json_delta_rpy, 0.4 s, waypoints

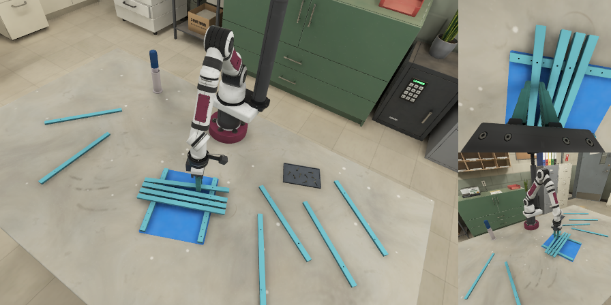R 327 86 25, -1 2 -100, 88 47 0, 17. Camera 809 435 902, -59 -30 -75, -54 84 9

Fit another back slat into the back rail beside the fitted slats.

{"arm": {"position": {"x": -1.1, "y": -0.5, "z": -2.0}, "rotation": {"roll": 0.5, "pitch": 0.6, "yaw": 0.3}, "grip": 0.39}}
